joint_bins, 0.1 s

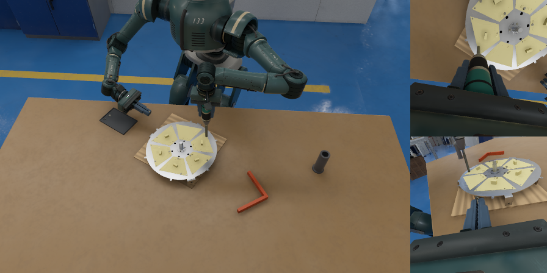R joints 26 36 -43 97 -65 58 -78, 403 -20 80, -7 97 -24, 100 8 1, 2. L joints 90 66 -82 128 -84 97 88, 347 249 189, -1 0 -100, 42 -91 0, 36. Torso joints 343. Base. Camera 1065 728 1173, -50 -34 -80, -56 83 0

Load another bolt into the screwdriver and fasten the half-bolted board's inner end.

128 128 128 128 128 128 128 0 131 127 131 127 132 132 128 52 128 128 128 128
